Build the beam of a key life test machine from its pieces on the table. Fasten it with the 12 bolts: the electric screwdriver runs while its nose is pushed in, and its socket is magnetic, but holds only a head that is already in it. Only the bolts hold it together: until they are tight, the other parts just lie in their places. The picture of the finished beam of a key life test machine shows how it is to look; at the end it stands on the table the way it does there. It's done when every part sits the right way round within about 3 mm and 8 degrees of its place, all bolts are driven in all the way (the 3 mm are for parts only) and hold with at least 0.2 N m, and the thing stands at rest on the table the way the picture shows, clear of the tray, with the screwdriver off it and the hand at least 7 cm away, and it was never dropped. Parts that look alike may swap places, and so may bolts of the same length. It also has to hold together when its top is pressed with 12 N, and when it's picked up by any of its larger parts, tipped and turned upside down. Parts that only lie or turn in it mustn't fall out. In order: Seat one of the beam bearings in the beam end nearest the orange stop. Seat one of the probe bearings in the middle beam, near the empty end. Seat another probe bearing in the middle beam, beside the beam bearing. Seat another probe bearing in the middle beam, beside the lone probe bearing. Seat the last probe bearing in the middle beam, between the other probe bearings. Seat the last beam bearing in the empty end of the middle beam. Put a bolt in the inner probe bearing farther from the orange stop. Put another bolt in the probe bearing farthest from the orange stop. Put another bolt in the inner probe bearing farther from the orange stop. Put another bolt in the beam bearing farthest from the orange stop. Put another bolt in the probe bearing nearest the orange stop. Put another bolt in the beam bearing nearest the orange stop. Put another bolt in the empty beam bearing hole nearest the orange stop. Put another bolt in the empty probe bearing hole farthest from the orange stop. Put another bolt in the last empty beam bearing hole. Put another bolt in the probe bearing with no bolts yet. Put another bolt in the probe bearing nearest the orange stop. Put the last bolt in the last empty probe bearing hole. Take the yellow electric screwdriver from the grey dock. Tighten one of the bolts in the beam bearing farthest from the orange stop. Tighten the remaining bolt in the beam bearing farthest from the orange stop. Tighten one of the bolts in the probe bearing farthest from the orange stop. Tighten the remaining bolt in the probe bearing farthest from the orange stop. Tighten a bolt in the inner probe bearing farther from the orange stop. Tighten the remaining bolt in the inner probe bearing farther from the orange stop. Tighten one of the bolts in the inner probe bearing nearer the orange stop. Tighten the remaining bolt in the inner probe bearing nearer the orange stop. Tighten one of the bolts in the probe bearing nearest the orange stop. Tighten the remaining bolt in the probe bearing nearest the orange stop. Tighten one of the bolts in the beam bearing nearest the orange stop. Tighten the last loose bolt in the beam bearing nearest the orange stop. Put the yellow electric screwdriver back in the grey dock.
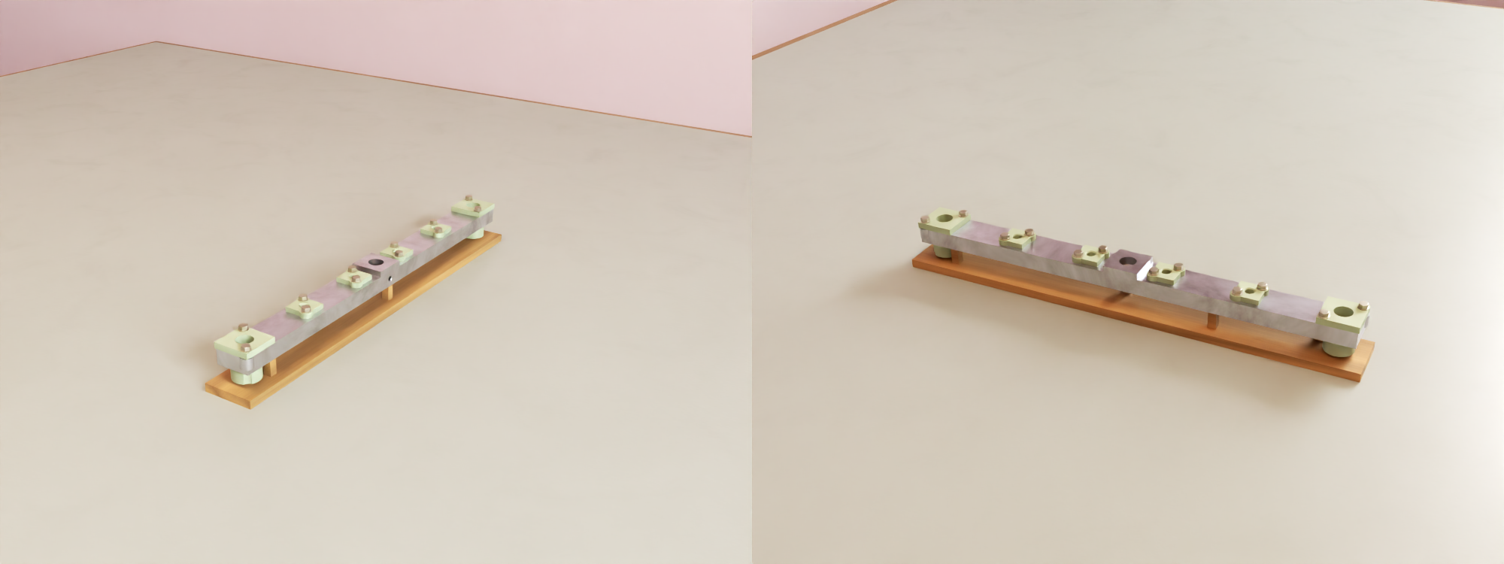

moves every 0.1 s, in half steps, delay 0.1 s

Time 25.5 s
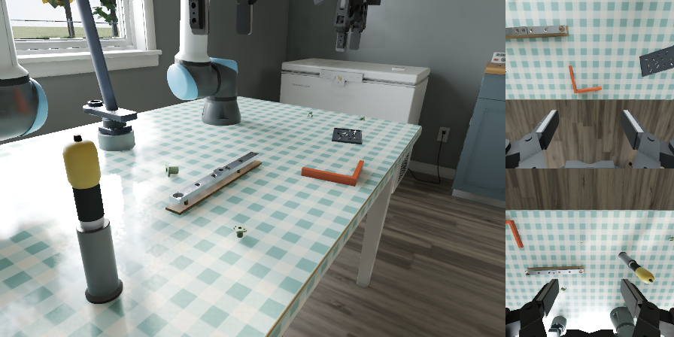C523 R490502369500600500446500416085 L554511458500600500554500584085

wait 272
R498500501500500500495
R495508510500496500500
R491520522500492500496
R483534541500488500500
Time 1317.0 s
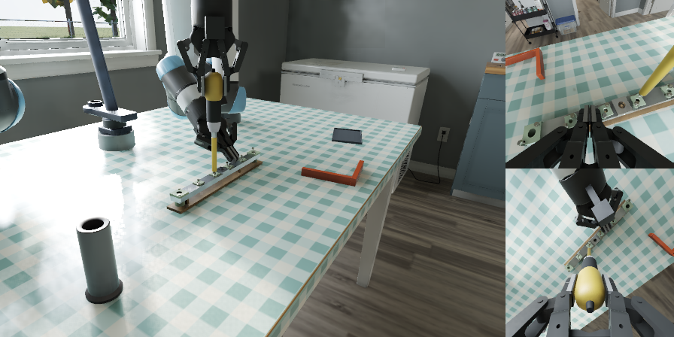C523 R481529422501600499598499521036 L490572443559563449428511431002

hold
R500502500
R503506501
R503510501
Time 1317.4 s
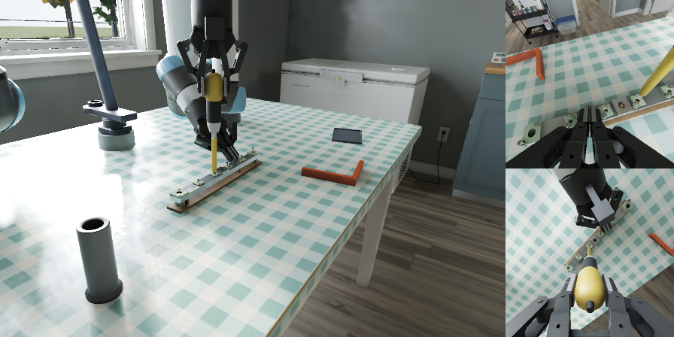C523 R481530422501600499598499521036 L490572443559563449428511431002

R500510500
R500510500
hold
R500508500
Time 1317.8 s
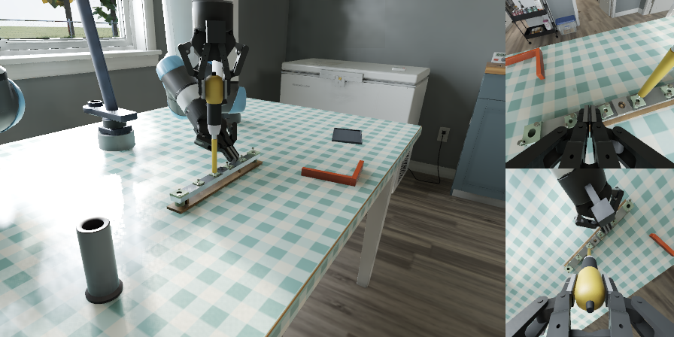C523 R481530422500600499598500521036 L490572443559563449428511431002

hold
hold
R500508500
hold
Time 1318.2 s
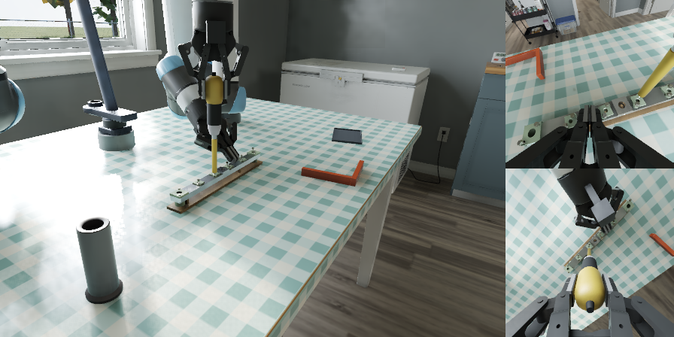C523 R481530422500600499598500521036 L490572443559563449428511431002

hold
R499508498
R499510498
hold
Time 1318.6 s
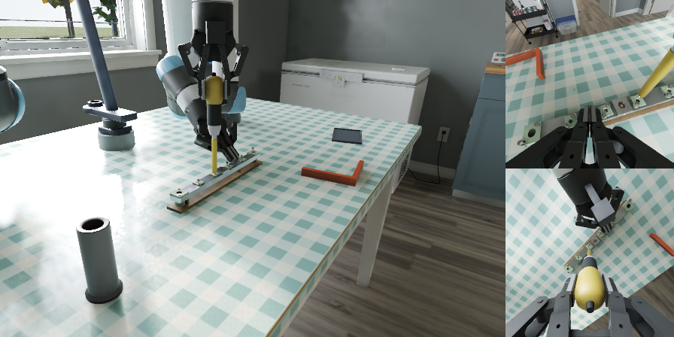C523 R481531422501600500598500521036 L490572443559563449428511431002

R500508500
hold
R500510500
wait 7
R500508500
hold
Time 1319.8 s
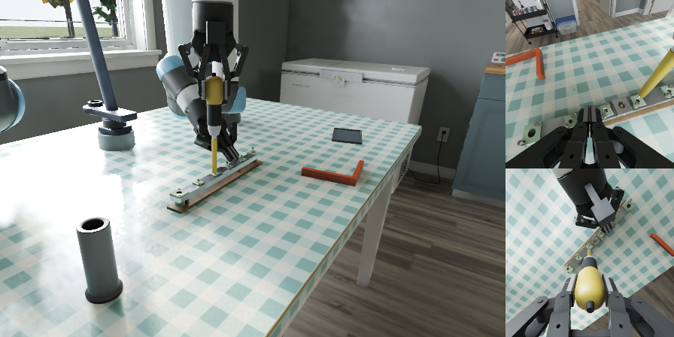C523 R481531422500600499598500521036 L490572443559563449428511431002

R500510500
hold
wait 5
R499508498
hold
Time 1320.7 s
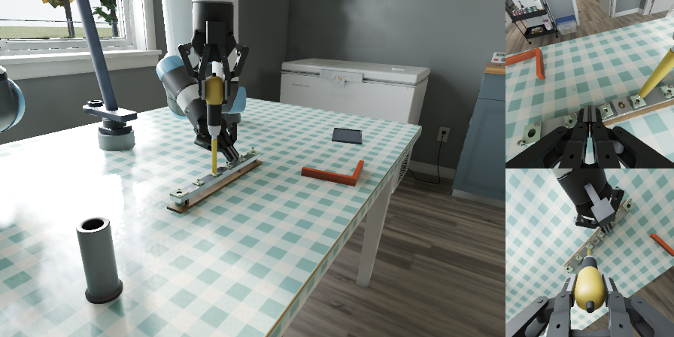C523 R481531422500600499598500521036 L490572443559563449428511431002

R500510500
hold
hold
hold
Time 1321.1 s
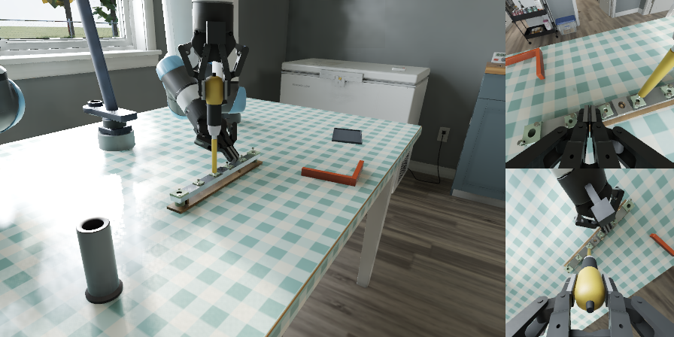C523 R481531422500600500598500521036 L490572443559563449428511431002

R500508500
hold
hold
R499510498
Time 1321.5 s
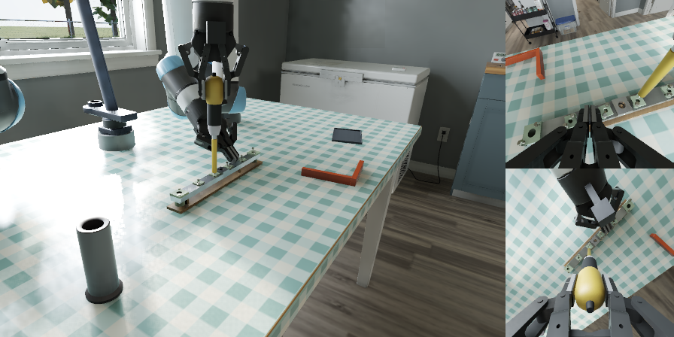C523 R481531422500600499598500521036 L490572443559563449428511431002

hold
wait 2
R500508500
hold
R500510500
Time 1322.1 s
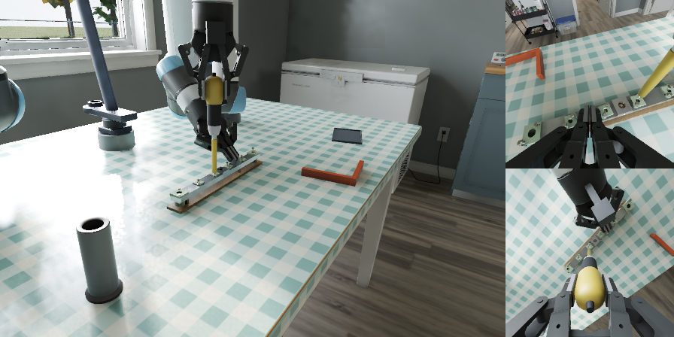C523 R481531422500600500598500521036 L490572443559563449428511431002

hold
hold
hold
hold
hold
R500508500
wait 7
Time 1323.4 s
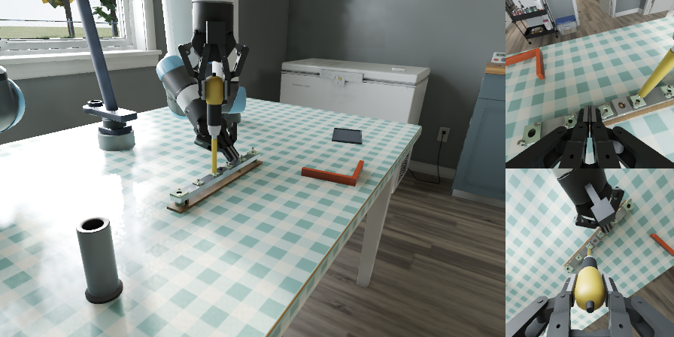C523 R481531422500600499598500521036 L490572443559563449428511431002

hold
hold
hold
hold
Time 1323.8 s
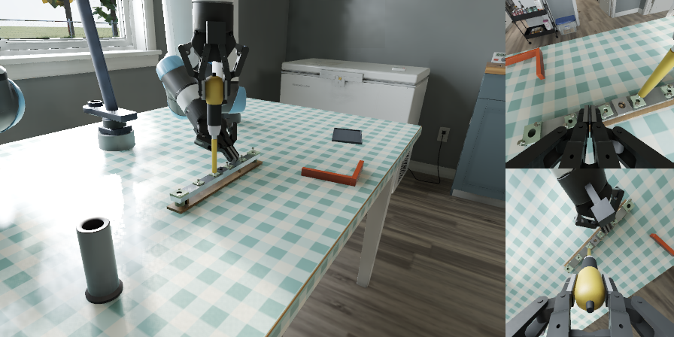C523 R481531422500600499598500521036 L490572443559563449428511431002

hold
hold
hold
hold
hold
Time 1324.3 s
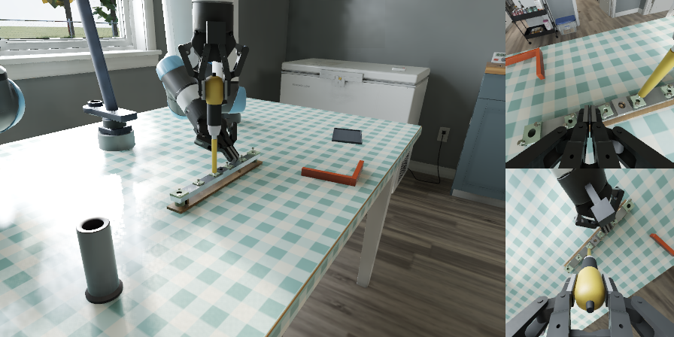C523 R481531422500600499598500521036 L490572443559563449428511431002

hold
hold
hold
hold
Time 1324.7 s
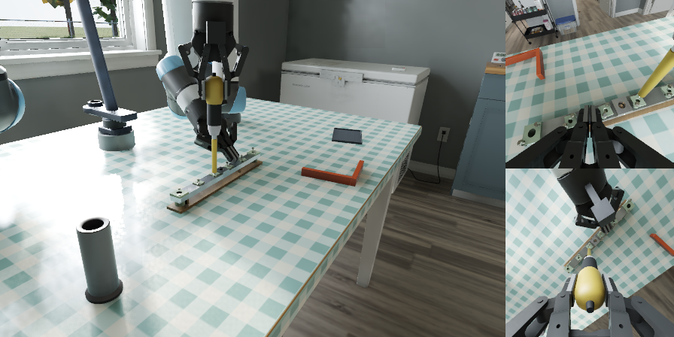C523 R481531422500600499598500521036 L490572443559563449428511431002

hold
R502508499
R503504498
R503502498
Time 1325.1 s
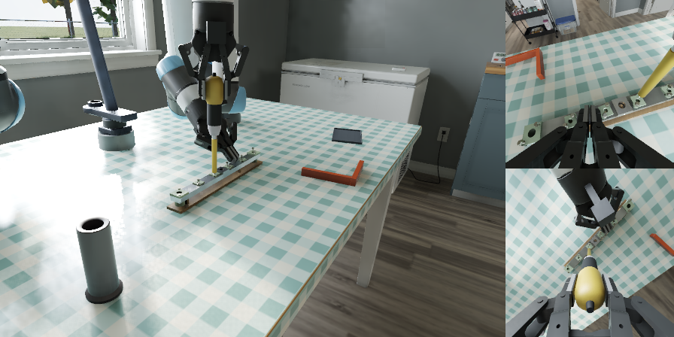C523 R481531422500600500598500521036 L490572443559563449428511431002

R503498498
R502498496
hold
R500504500
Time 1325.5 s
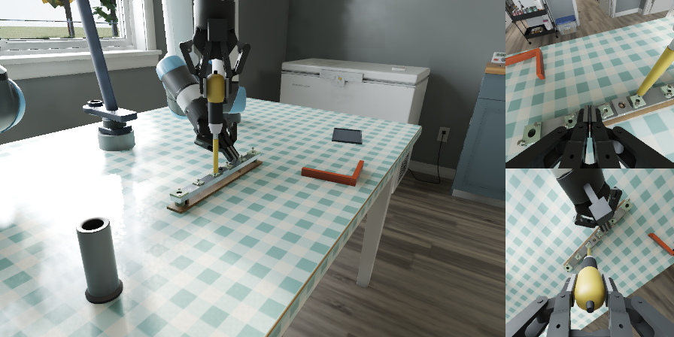C523 R482529422501600500598499521036 L490572443559563449428511431002

R500504500
hold
hold
hold
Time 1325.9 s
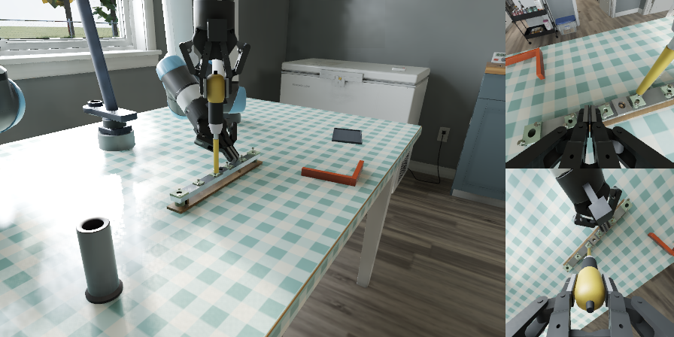C523 R482530422501600500598499521036 L490572443559563449428511431002

hold
hold
hold
hold
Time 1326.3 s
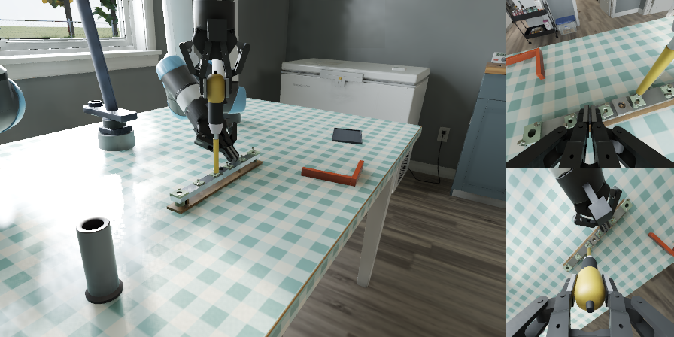C523 R482530422501600500598499521036 L490572443559563449428511431002

hold
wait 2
R498506501
R498508501
R497508499
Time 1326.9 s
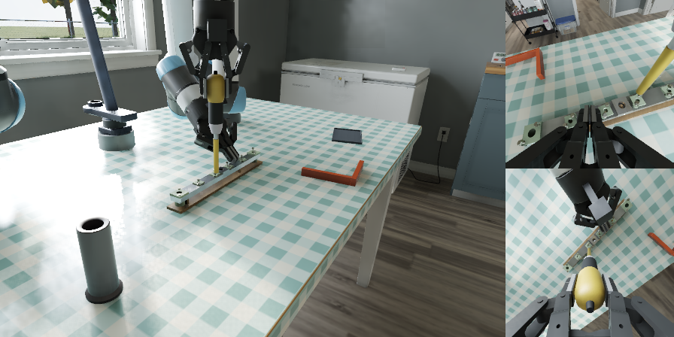C523 R482530422501600499598499521036 L490572443559563449428511431002

hold
R498508501
hold
R501508502
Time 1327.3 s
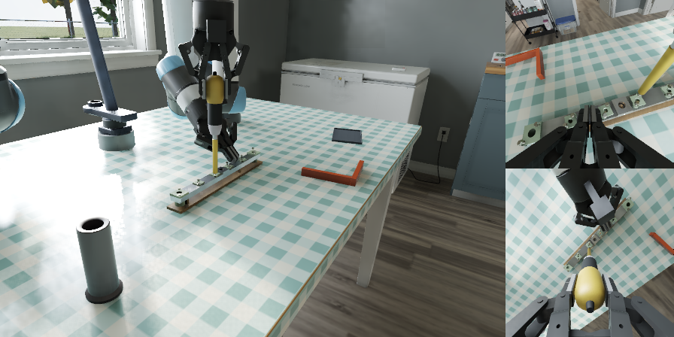C523 R481530422501600499598500521036 L490572443559563449428511431002

hold
hold
hold
R500510500
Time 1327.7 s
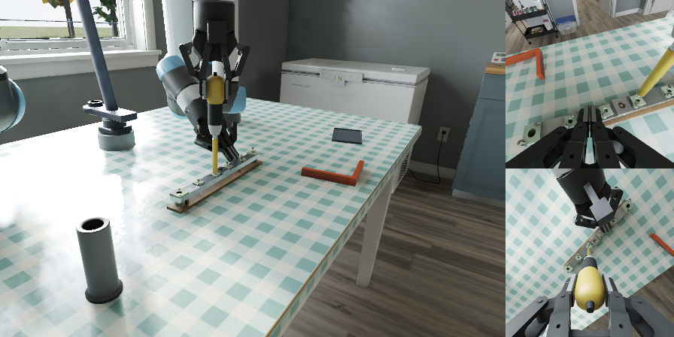C523 R482530422500600500598500521036 L490572443559563449428511431002

hold
hold
R499508498
hold
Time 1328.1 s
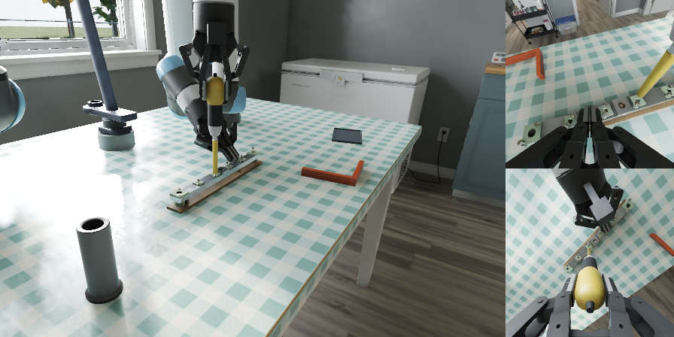C523 R482531422500600500598500521036 L490572443559563449428511431002

hold
R500508500
hold
R497508499
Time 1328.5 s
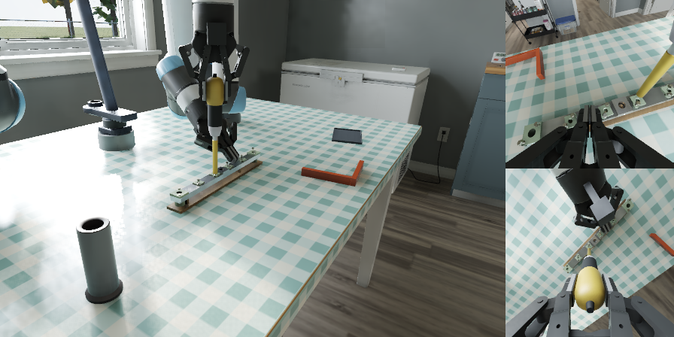C523 R481531422501600500598500521036 L490572443559563449428511431002

R497508499
hold
R500510500
hold
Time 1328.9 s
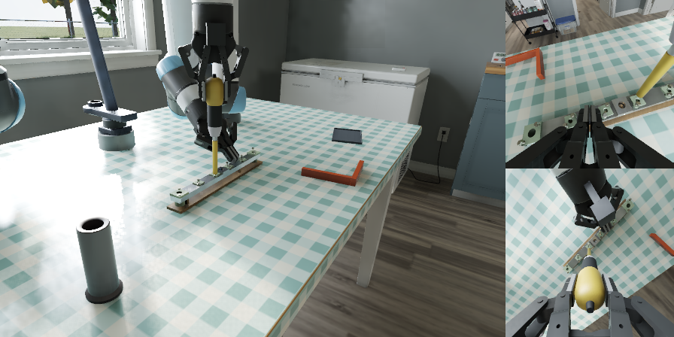C523 R481531422501600500598499521036 L490572443559563449428511431002

hold
hold
hold
hold
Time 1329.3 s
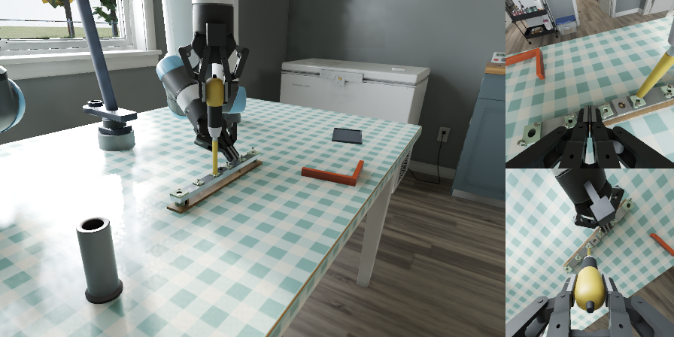C523 R481531422501600500598499521036 L490572443559563449428511431002

R499510498
hold
hold
hold
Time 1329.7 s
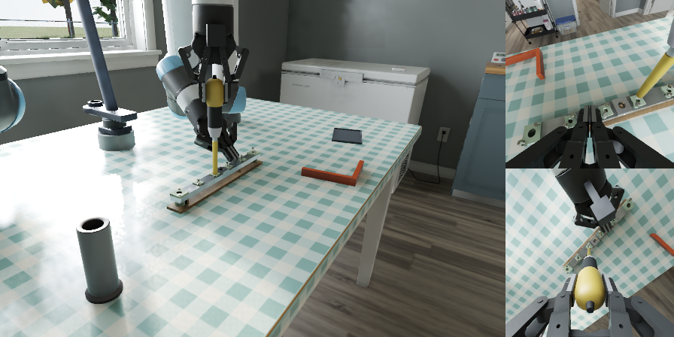C523 R481532422501600500598499521036 L490572443559563449428511431002

hold
hold
hold
R500510500
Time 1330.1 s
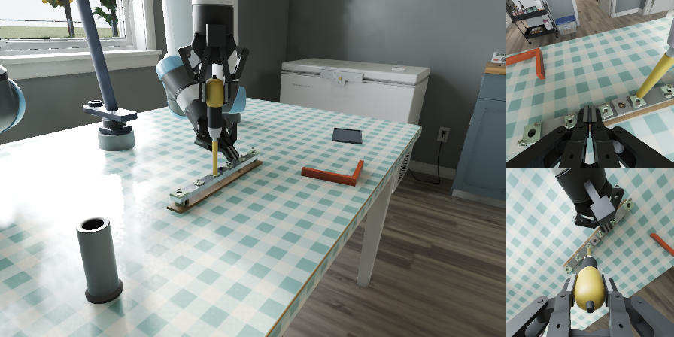C523 R481532422501600500598499521036 L490572443559563449428511431002

hold
hold
hold
hold
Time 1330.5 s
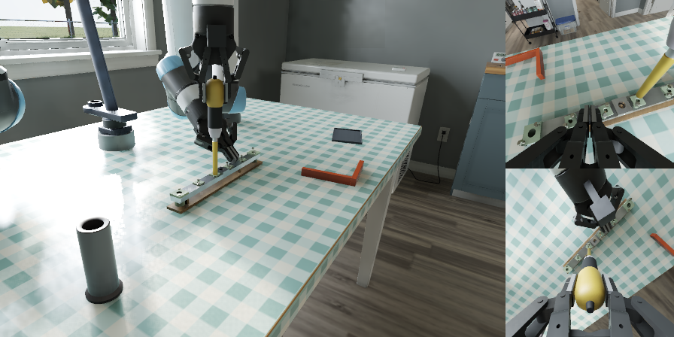C523 R481532422501600500598499521036 L490572443559563449428511431002

hold
hold
hold
R499510498
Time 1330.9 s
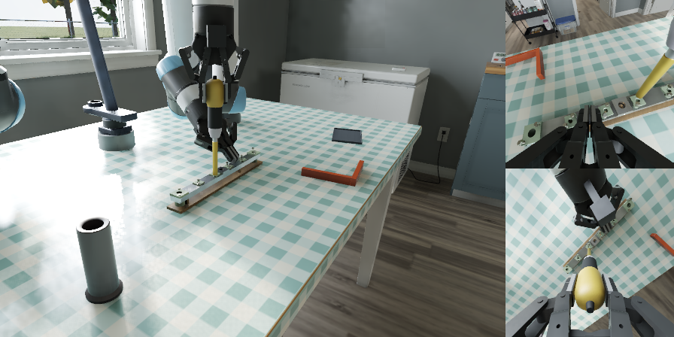C523 R481532422501600500598499521036 L490572443559563449428511431002

hold
hold
hold
hold
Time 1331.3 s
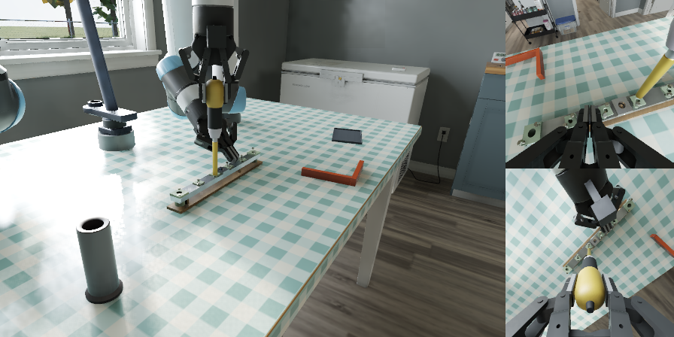C523 R481532422501600500598499522036 L490572443559563449428511431002

hold
hold
hold
hold
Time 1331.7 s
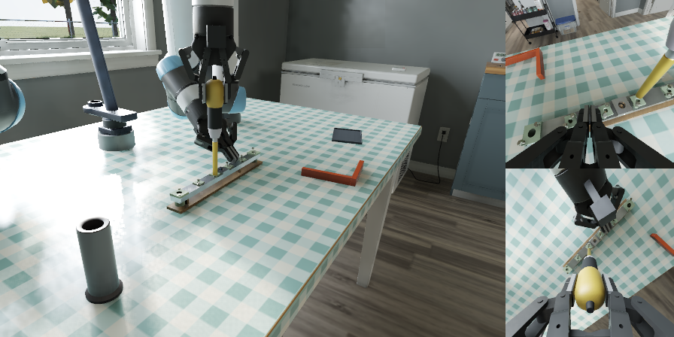C523 R481532422501600500598499521036 L490572443559563449428511431002

hold
hold
R500510500
hold
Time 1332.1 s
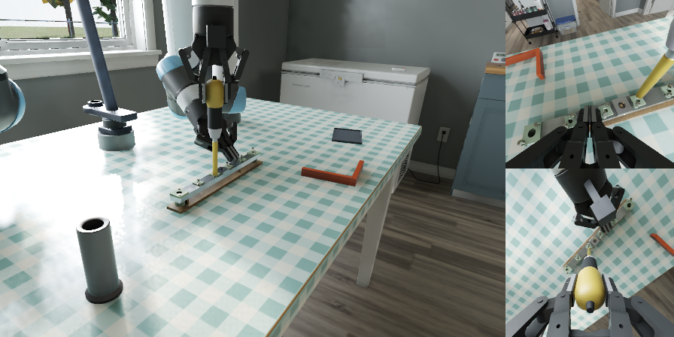C523 R481532422501600500598499521036 L490572443559563449428511431002

hold
hold
hold
hold
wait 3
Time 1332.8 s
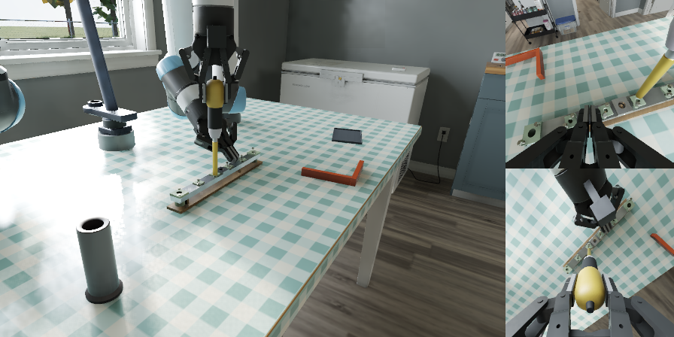C523 R481532422501600500598500521036 L490572443559563449428511431002

hold
hold
hold
hold
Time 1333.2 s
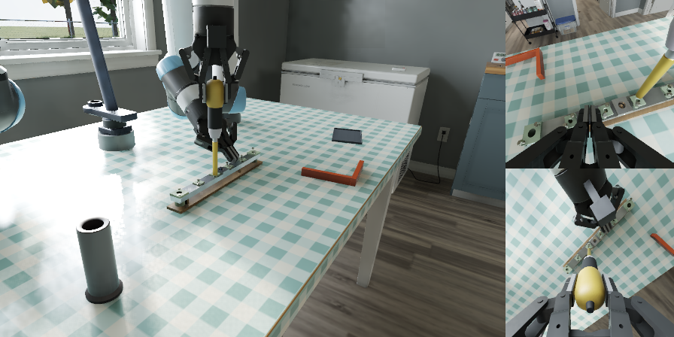C523 R481532422501600500598500521036 L490572443559563449428511431002

hold
hold
hold
hold
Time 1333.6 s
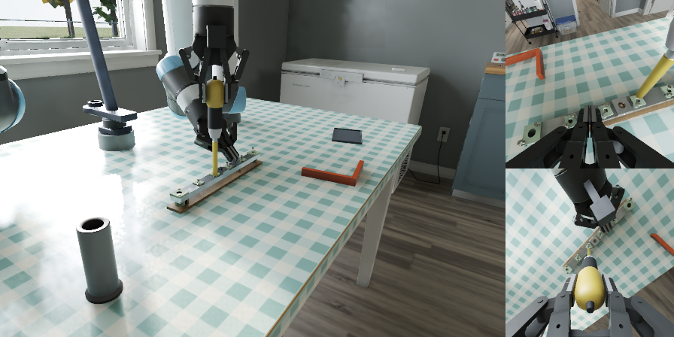C523 R481532422501600500598500521036 L490572443559563449428511431002

hold
hold
hold
hold
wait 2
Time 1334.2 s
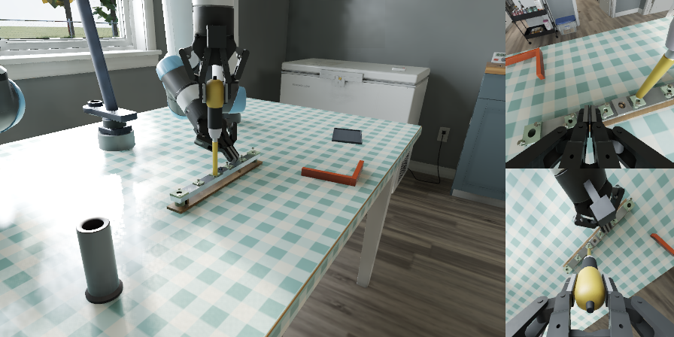C523 R481532422501600500598500521036 L490572443559563449428511431002

hold
hold
hold
hold
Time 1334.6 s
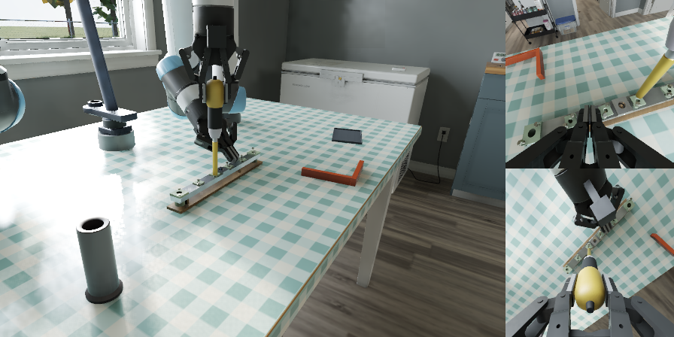C523 R481532422501600500598500521036 L490572443559563449428511431002

hold
hold
hold
hold
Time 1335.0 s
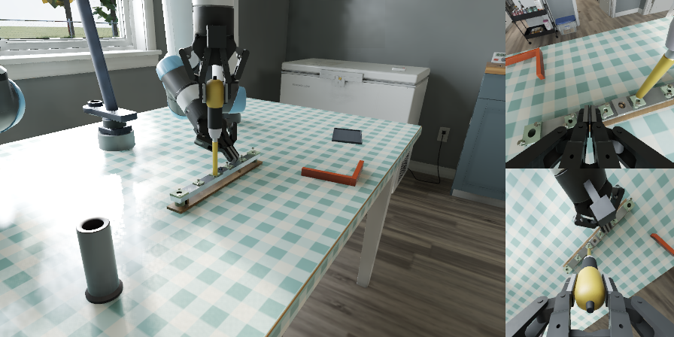C523 R481532422501600500598500521036 L490572443559563449428511431002

hold
hold
hold
hold
hold
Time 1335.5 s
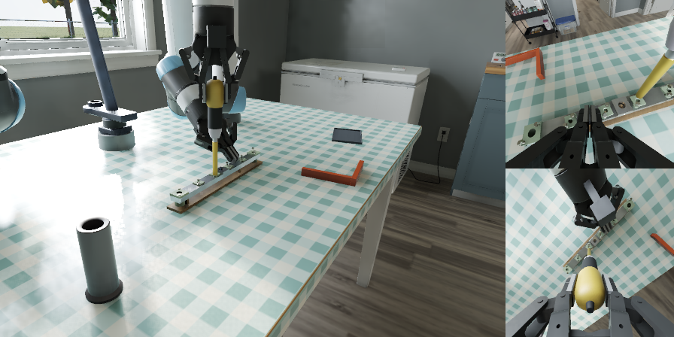C523 R481532422501600500598500521036 L490572443559563449428511431002

hold
hold
hold
hold
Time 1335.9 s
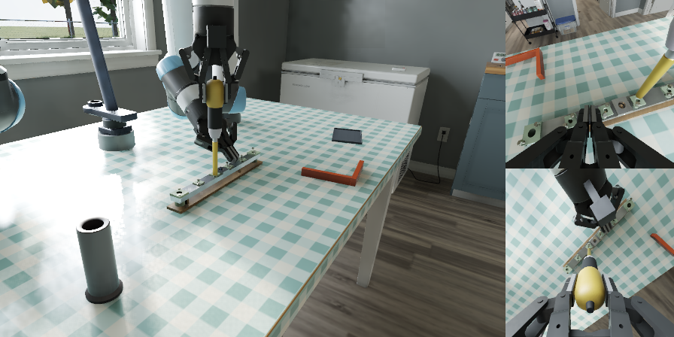C523 R481532422501600500598500521036 L490572443559563449428511431002

hold
hold
hold
hold
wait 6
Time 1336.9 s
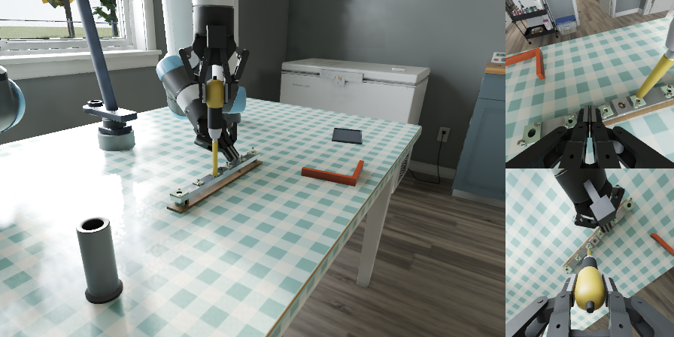C523 R481532422501600500598500521036 L490572443559563449428511431002

hold
hold
hold
hold
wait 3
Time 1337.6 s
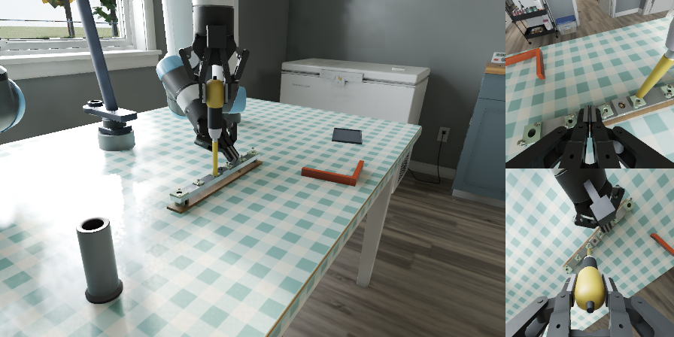C523 R481532422501600500598500521036 L490572443559563449428511431002

hold
hold
hold
hold
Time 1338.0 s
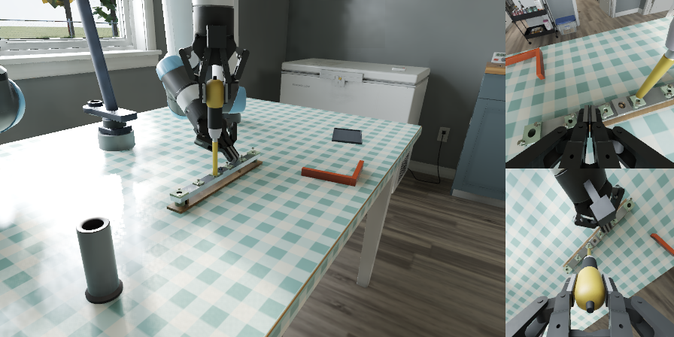C523 R481532422501600500598500521036 L490572443559563449428511431002

hold
hold
hold
hold
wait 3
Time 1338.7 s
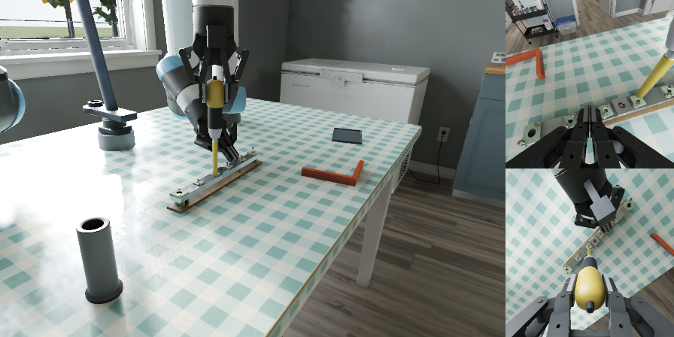C523 R481532422501600500598500521036 L490572443559563449428511431002

hold
hold
hold
hold
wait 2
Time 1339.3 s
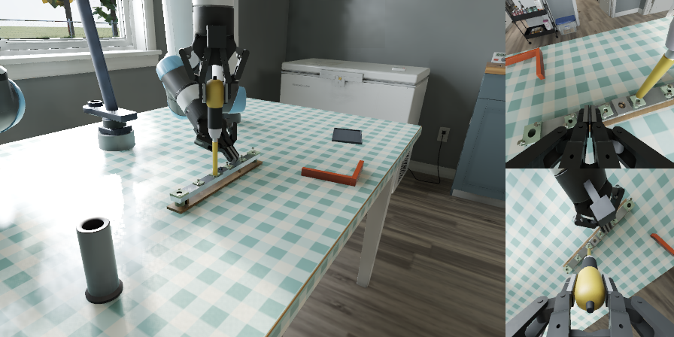C523 R481532422501600500598500521036 L490572443559563449428511431002

hold
hold
hold
R499508498
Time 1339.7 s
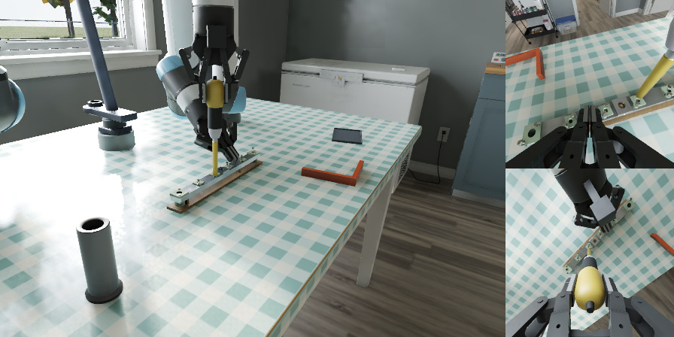C523 R481532422501600500598500521036 L490572443559563449428511431002

R499504498
R499498498
R498490501
R498484504
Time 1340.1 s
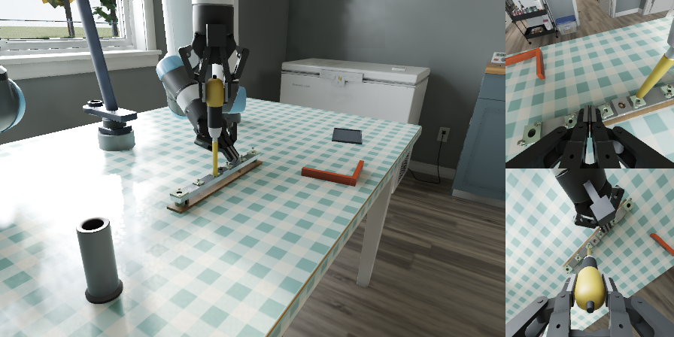C523 R481531422501600500598499521036 L490572443559563449428511431002

R497476511
R496478517
R494490520
R495502518498500501500
